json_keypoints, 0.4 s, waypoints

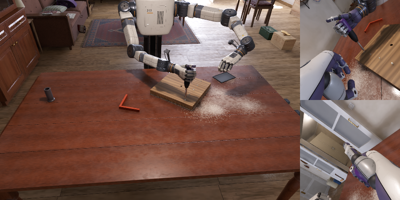R 706 195 250, 1 100 4, 100 -1 -2, 0, tips 67 94 80, 22 47 82, 5 45 81, -11 41 79, -29 52 81. L 637 373 180, 11 -24 -96, -46 85 -26, 6, tips 17 -32 107, 18 -62 107, 7 -44 75, -10 -40 66, -21 -39 60. Base. Camera 1732 -163 856, -78 6 -62, 8 100 0
{"right": {"points": [705.2, 74.8, 244.3, 695.9, 194.7, 249.8, 715.9, 194.6, 249.5], "thumb": [67.1, 94.4, 79.6], "index": [21.5, 47.1, 81.9], "middle": [4.7, 44.8, 81.2], "ring": [-11.4, 41.3, 79.2], "little": [-29.5, 51.7, 80.8]}, "left": {"points": [623.9, 402.2, 296.1, 631.0, 384.1, 176.9, 642.9, 362.3, 183.7], "thumb": [17.4, -32.1, 106.5], "index": [17.9, -62.1, 107.5], "middle": [6.6, -43.7, 74.6], "ring": [-10.1, -39.9, 66.3], "little": [-21.2, -38.9, 59.8]}, "base": [0.0, 0.0, 0.000]}

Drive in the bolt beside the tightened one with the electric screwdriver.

{"right": {"points": [705.2, 74.9, 241.4, 695.8, 194.9, 246.2, 715.8, 194.8, 245.9], "thumb": [64.5, 95.6, 79.1], "index": [21.6, 46.6, 77.7], "middle": [4.8, 45.4, 77.1], "ring": [-11.4, 41.3, 75.6], "little": [-29.4, 51.2, 80.0]}, "left": {"points": [623.1, 402.1, 296.9, 630.3, 384.1, 177.8, 642.2, 362.2, 184.6], "thumb": [17.4, -32.0, 106.6], "index": [18.1, -62.7, 107.9], "middle": [6.6, -43.7, 74.7], "ring": [-10.2, -39.9, 65.6], "little": [-21.2, -38.7, 60.0]}, "base": [0.0, 0.1, 0.000]}
